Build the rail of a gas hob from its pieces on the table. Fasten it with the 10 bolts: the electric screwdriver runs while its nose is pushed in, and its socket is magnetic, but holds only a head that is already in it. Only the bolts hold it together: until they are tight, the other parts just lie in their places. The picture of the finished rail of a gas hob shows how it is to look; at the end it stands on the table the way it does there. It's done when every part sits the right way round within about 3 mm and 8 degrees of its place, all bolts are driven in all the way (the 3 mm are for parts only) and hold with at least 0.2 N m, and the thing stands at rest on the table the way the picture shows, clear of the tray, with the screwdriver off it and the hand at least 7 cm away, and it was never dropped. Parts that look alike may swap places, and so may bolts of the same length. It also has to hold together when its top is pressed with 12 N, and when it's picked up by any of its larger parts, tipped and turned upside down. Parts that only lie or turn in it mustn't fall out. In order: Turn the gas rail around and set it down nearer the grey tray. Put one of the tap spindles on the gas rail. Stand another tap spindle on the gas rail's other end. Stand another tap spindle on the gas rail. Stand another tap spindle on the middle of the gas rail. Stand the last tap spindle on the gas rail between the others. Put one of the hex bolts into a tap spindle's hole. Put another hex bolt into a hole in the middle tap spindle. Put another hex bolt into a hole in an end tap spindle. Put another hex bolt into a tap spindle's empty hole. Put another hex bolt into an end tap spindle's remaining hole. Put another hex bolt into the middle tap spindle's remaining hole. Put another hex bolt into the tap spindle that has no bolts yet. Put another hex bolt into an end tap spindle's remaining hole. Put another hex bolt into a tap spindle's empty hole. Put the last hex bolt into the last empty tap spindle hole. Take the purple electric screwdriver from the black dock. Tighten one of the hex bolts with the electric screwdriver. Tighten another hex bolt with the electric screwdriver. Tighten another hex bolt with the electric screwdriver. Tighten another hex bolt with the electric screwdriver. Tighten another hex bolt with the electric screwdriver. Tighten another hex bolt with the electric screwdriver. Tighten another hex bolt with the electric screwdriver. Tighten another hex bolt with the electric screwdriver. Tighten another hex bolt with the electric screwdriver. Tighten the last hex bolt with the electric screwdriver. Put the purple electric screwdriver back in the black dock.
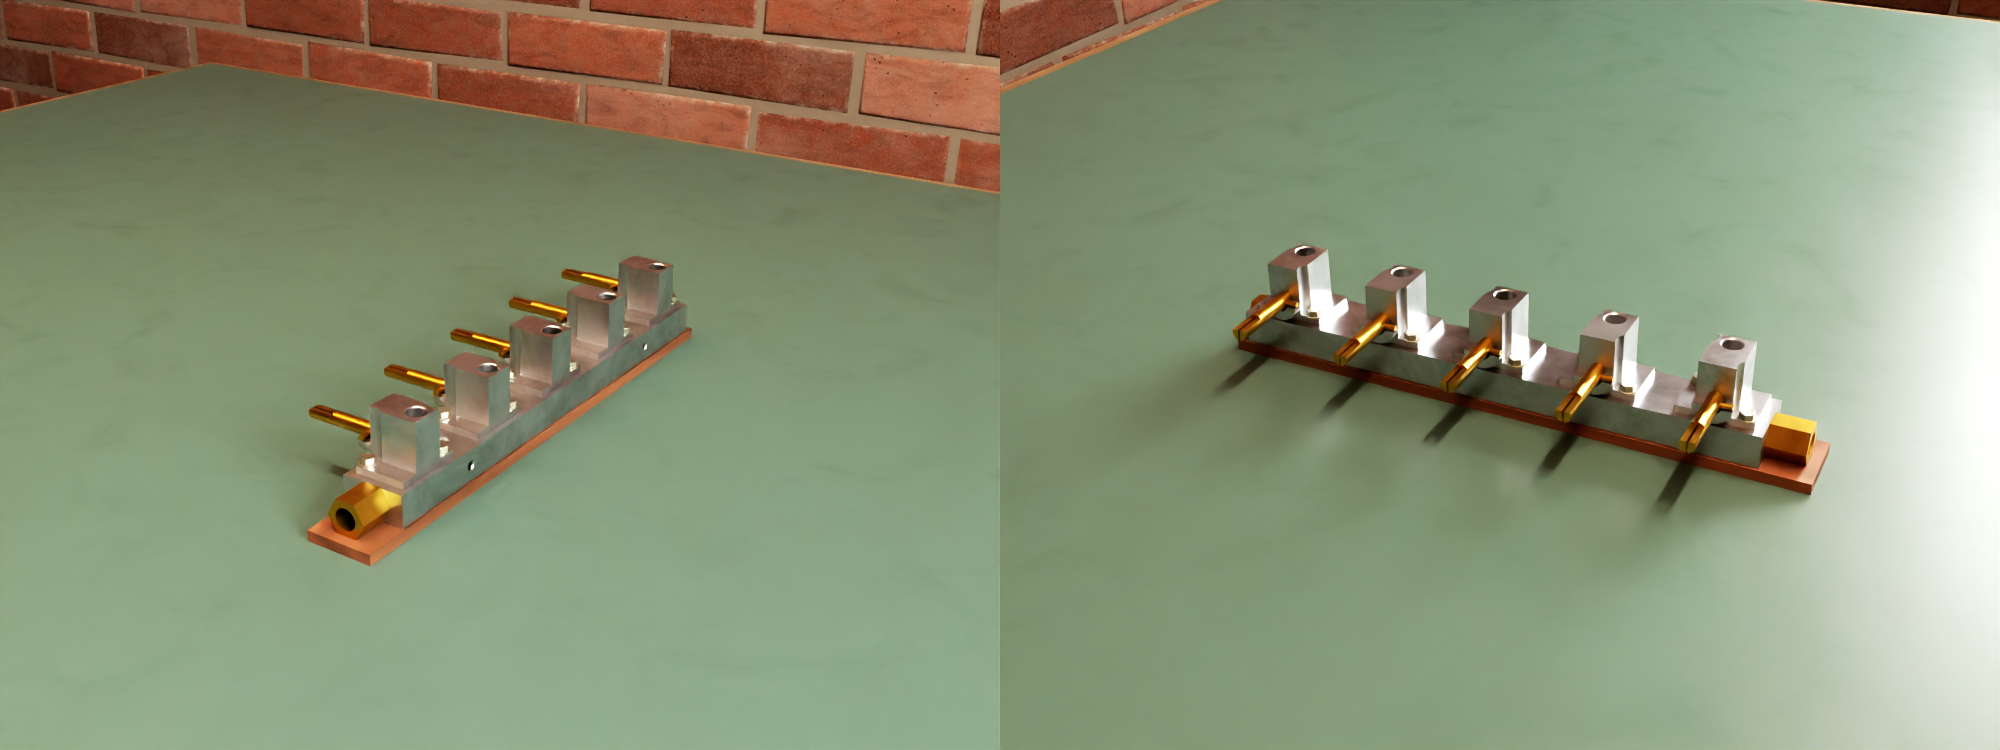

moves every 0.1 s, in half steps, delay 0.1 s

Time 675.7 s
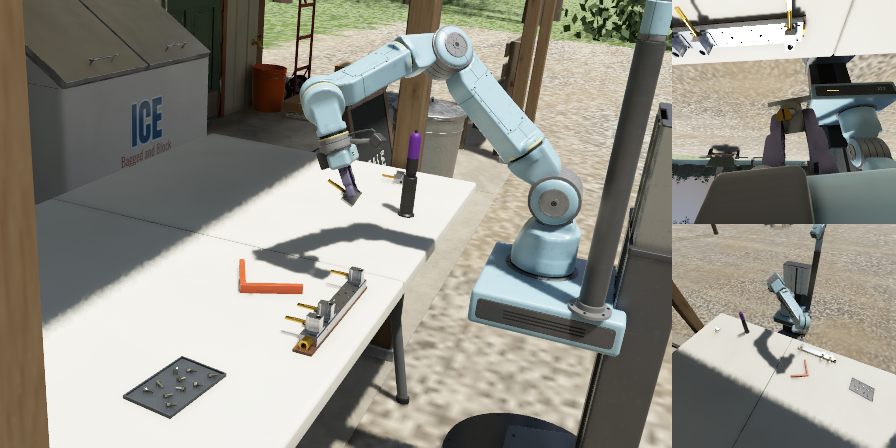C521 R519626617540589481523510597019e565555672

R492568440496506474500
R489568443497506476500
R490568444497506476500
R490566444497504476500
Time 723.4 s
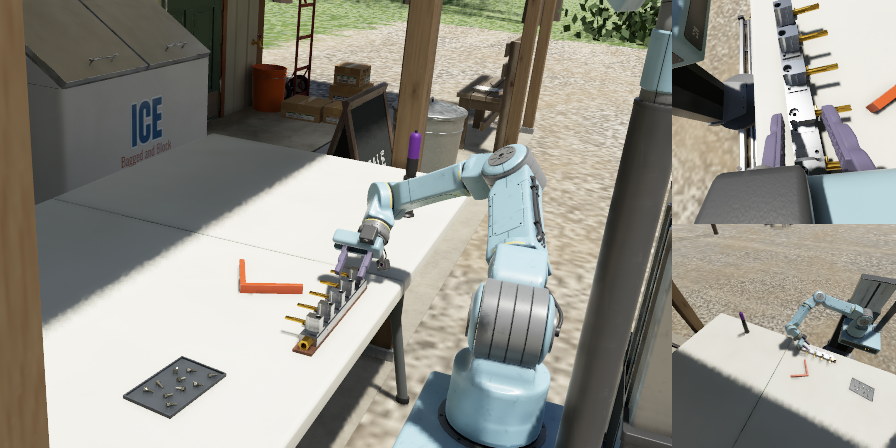C521 R526662605472557423406500534038e593597593

R478474482500506492500
R468476467502510487500
R464474463504512486476
R458474457504516483500
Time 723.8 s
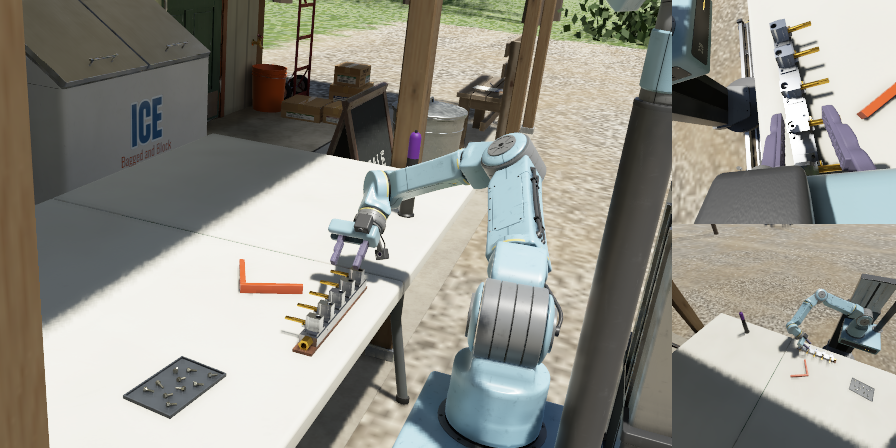C521 R522655602472559425408506539038e592591591

R452474449504518480500
R445476442504522478500
R440482436506526473500
R434486430506532471500
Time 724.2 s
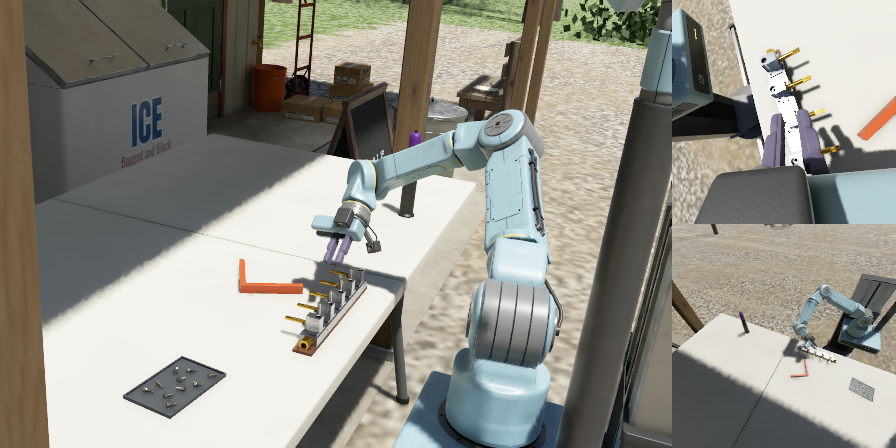C521 R512650591471566430416517551014e587579587

R433492426507536469500
R432496424506540468500
R432496424507544469500
R430496425507544472500
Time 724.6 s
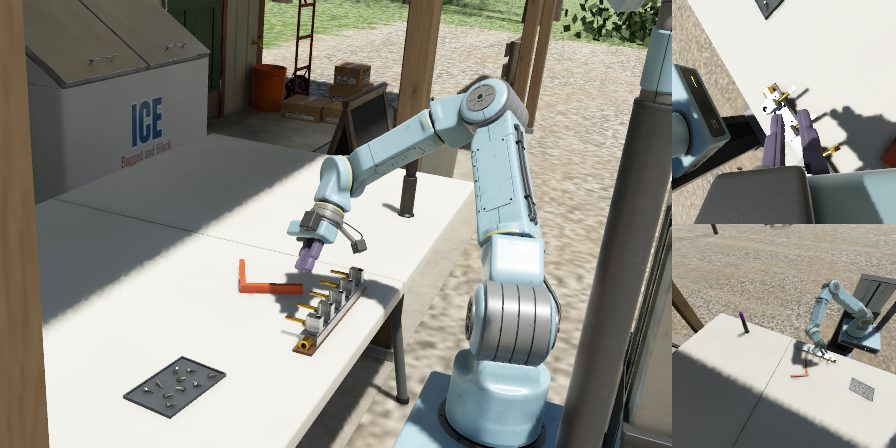C521 R497648575471575441438532571014e574565578

R430498423507546472500
R429502421506546473500
R428502420507546475500
R428504423507546478500
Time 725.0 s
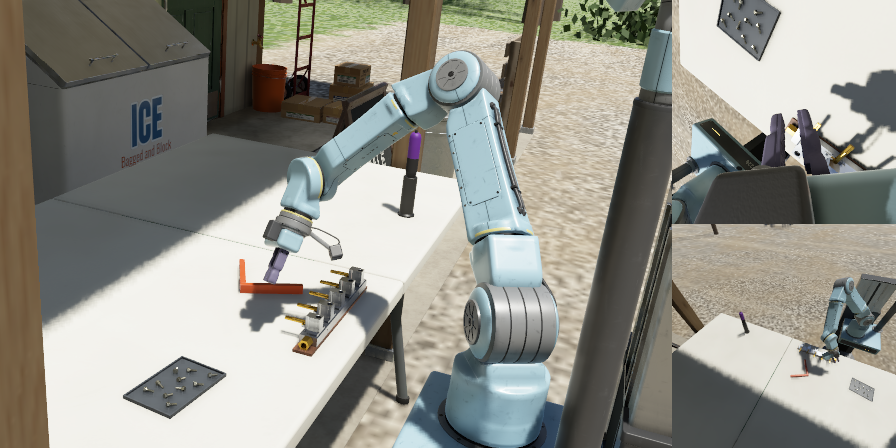C521 R482648558470584455473538588014e557552565

R430504423508546482500
R434508427506542486500
R437512427505540488500
R444514438503534489500
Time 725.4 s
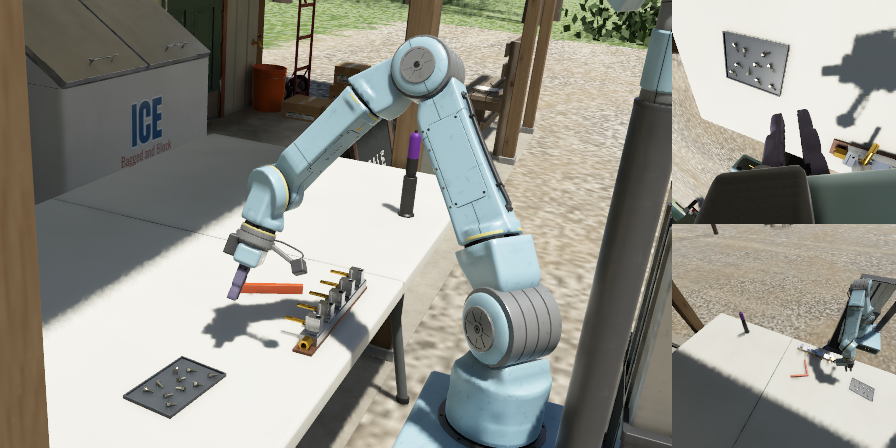C521 R467649541470590469509535593014e539546548

R453512448503528492500
R461512460503520495500
R472510469503514497500
R481506479503510497500
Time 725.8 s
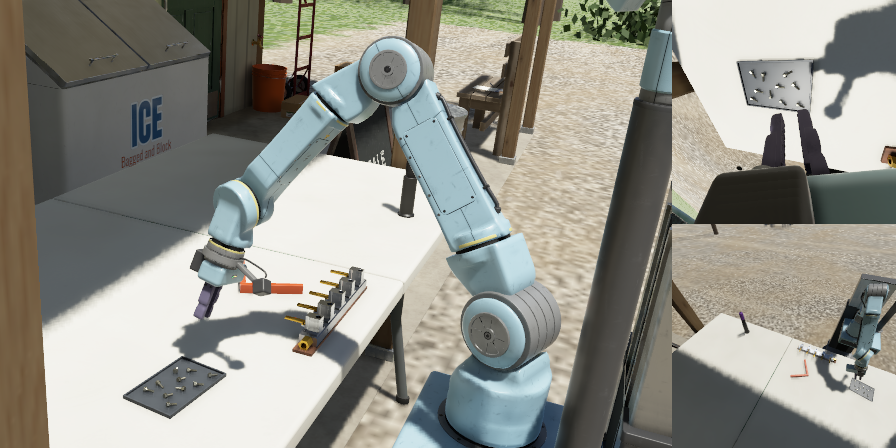C521 R455652528471593478532531590014e525545533

R487504485501508499500
R489504488
R493504493500504500500
R496502496
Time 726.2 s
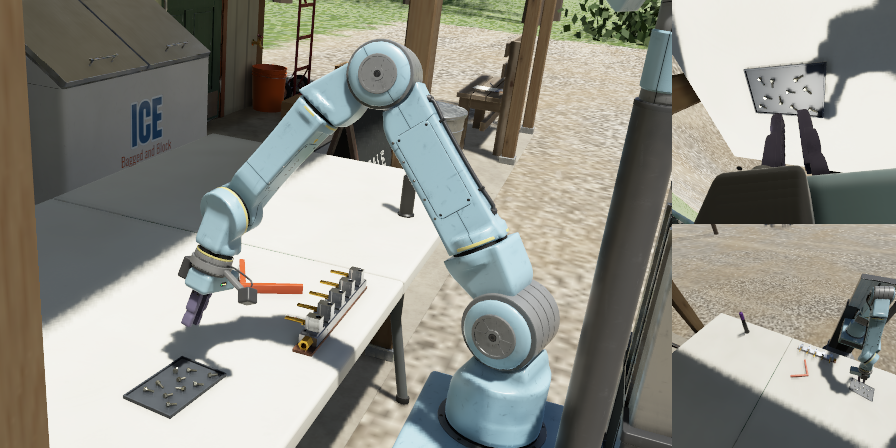C521 R453653526470594480536530588014e523546531

hold
hold
hold
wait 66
R500498497502498496500
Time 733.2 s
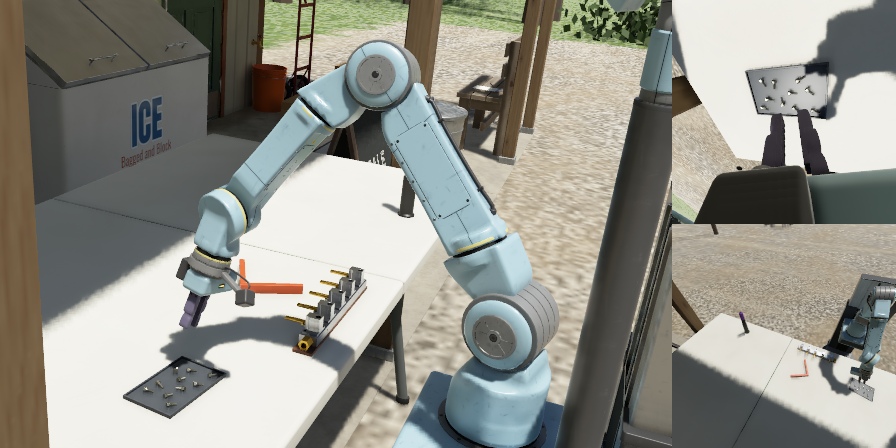C521 R452654525470594481537530588014e523546530

R499492490508492490500
R497488481514486485500
R499486474518476478500
R499486472523470471500
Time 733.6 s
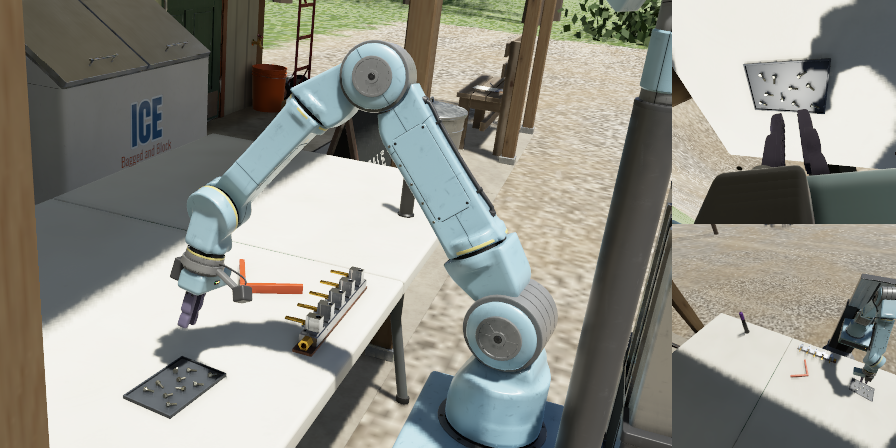C521 R452652522480597485532521592014e521545524

R499488469526466466500
R499494469525464462500
R499498472521462460500
R499502472519462459500
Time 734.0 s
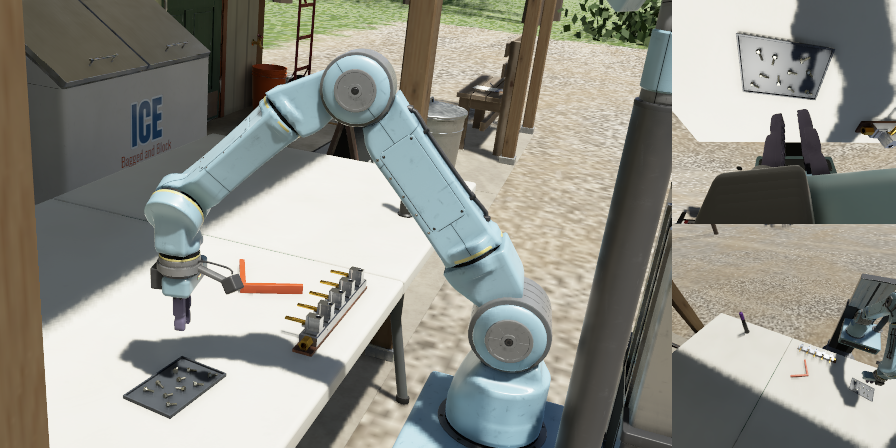C521 R452650515511599503505496600014e511549509

R500502470516464458500
R502502469514464455500
R501506472510466454500
R499520472508468452500
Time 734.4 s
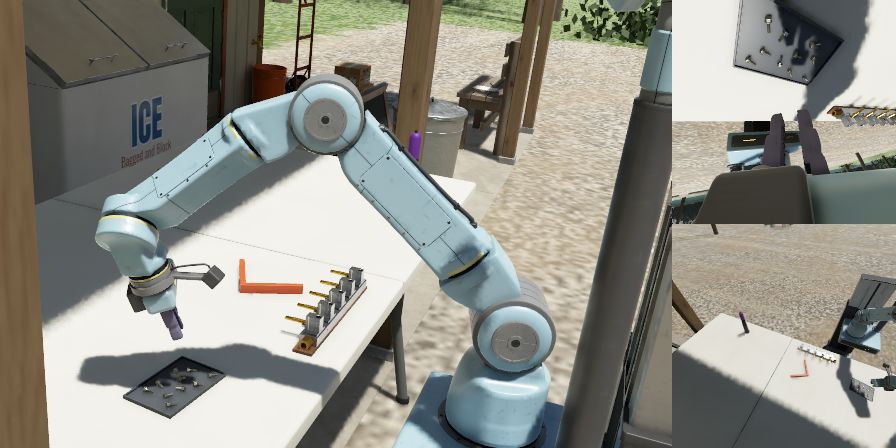C521 R452650509539590520476489597014e500558501

R497544470505470455500
R499562472504474459500
R501568477502482466500
R501564483501488475500
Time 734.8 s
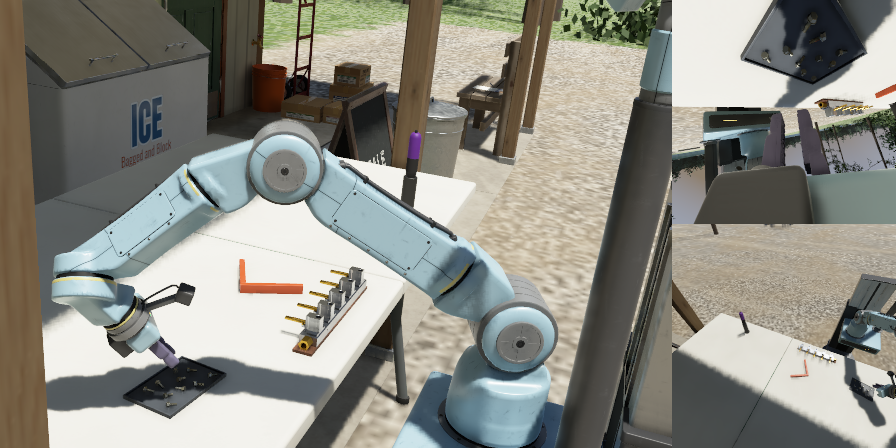C521 R452662503559574531456496590014e488576493

R500550492499492484500
R500538494499494493500
R502528496500498497500
R500520497
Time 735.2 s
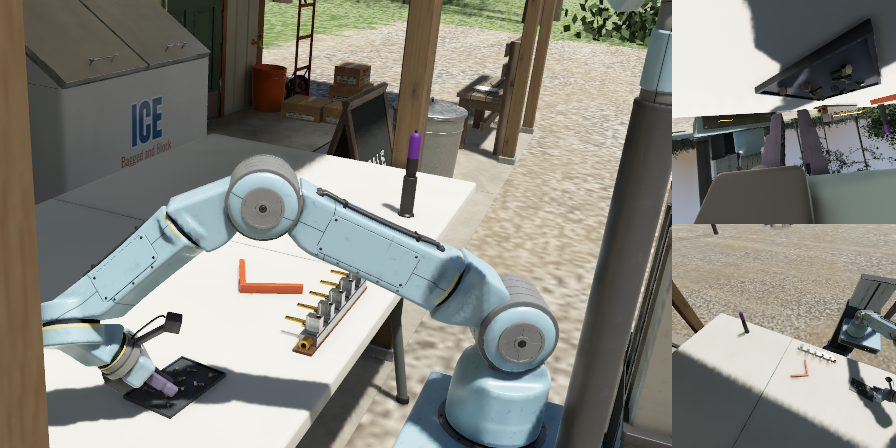C521 R452670501563570534452500588014e484583492

R501514499
R501510499
hold
hold
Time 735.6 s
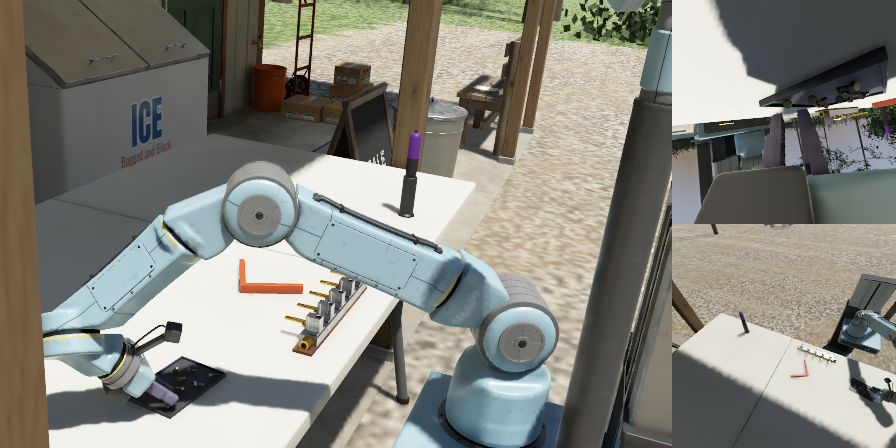C521 R452673501563570534453500588014e483585491

hold
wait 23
R500504500500498500500
R500512500500496500500
R500514500499496499500
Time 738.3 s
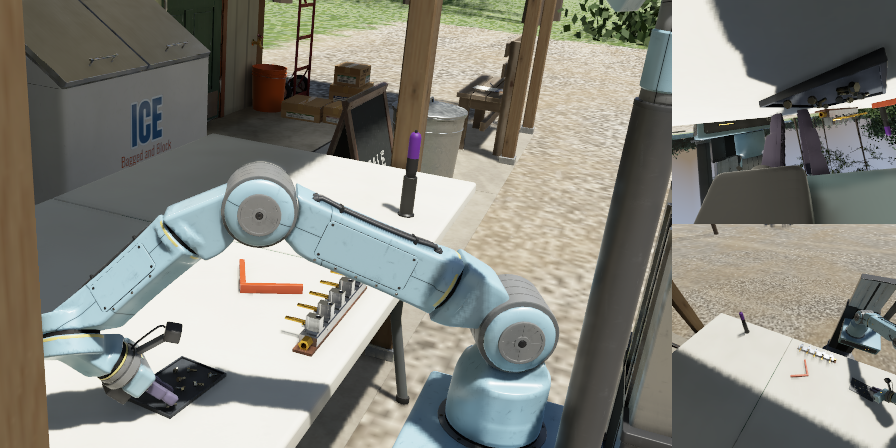C521 R452673501563570534452500588014e483586491

R499510501
R498506504500498500500
R500504503
hold
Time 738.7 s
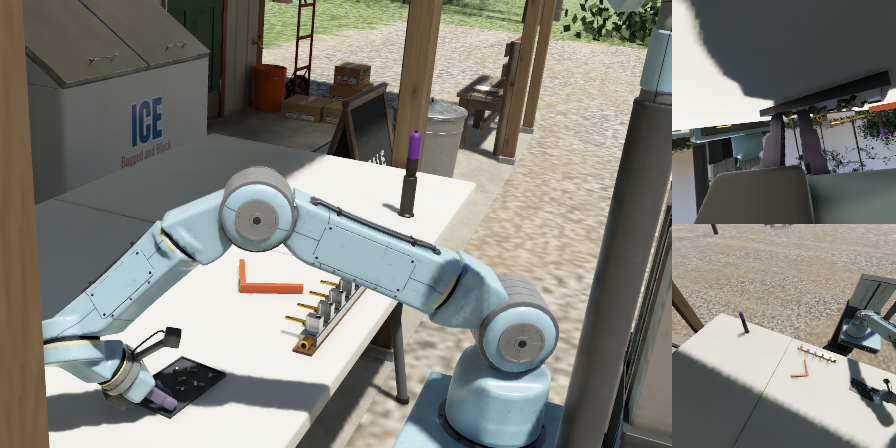C521 R452675501562569536450501587014e482587491

hold
R500500500500500500486
hold
hold
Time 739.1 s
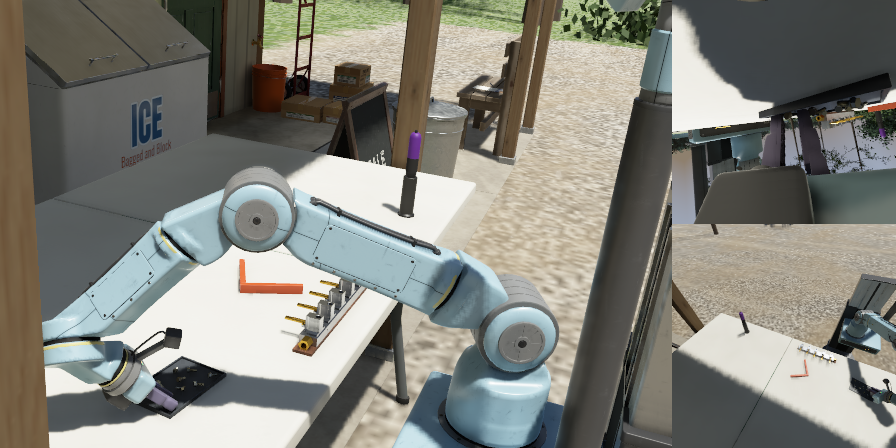C521 R452675501562570536450501587010e482587491

hold
hold
hold
hold
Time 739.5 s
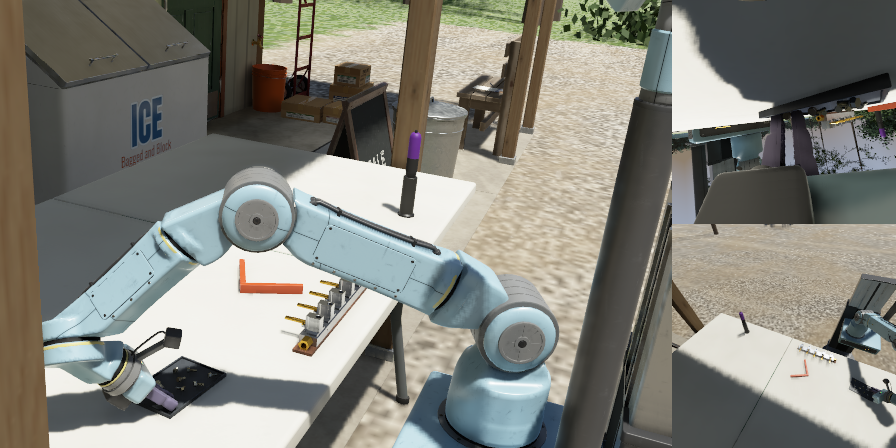C521 R452675501562569536450501587008e482587491

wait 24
R500494500
R501478501
R507462507497500503500
R517454519491498505500
R528454534487498506500
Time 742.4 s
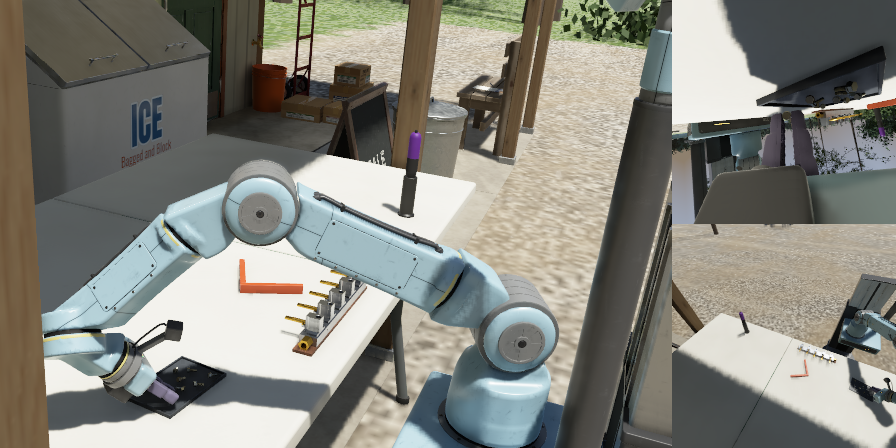C521 R453671502562570535450501586008e484583492

R536456543484496509500
R543458550478494512500e552422564
R548460559475494514500
R552466566472492517500
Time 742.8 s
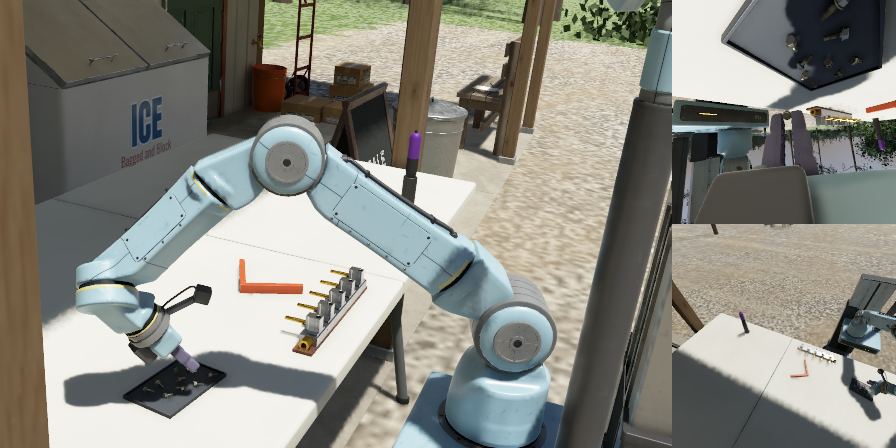C521 R460662511556578528447508584008e493568502

R556474571468490521500
R558480574465490524500
R560488575462488526500
R558494574463486528500
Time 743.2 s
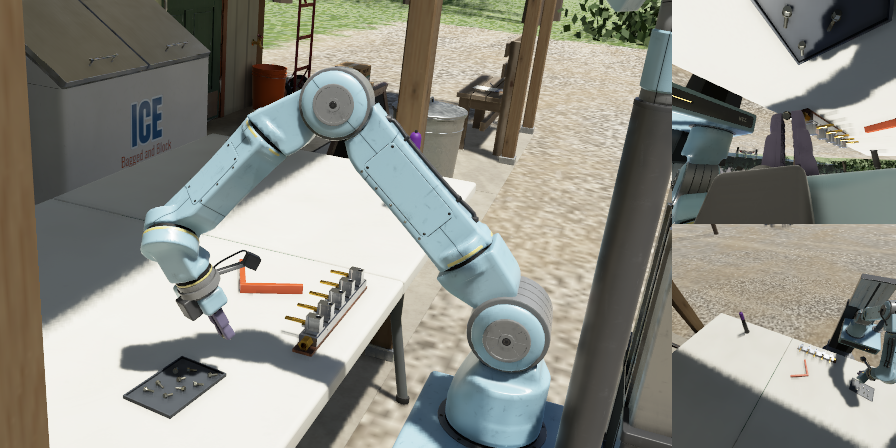C521 R472656526542590511439519577008e509553519

R557498572466486528500
R556500568467488527500
R553502565470488527500
R552504564470488527500e574494568
